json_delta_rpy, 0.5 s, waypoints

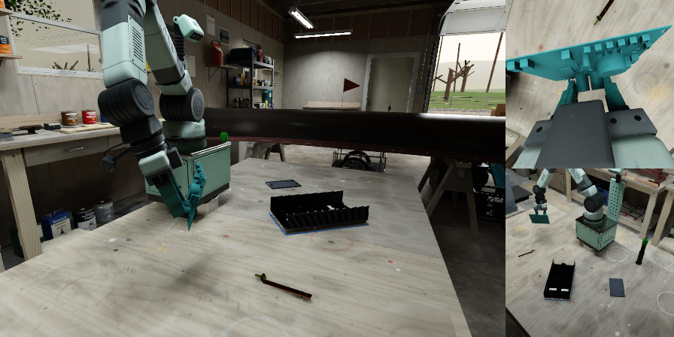R 242 -369 190, 26 23 -94, 65 -76 -1, 50. Camera 613 -800 418, -40 88 -26, 91 42 1

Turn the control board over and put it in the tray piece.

{"arm": {"position": {"x": 1.3, "y": 19.1, "z": -0.7}, "rotation": {"roll": -11.7, "pitch": 11.5, "yaw": 15.4}, "grip": 0.42}}
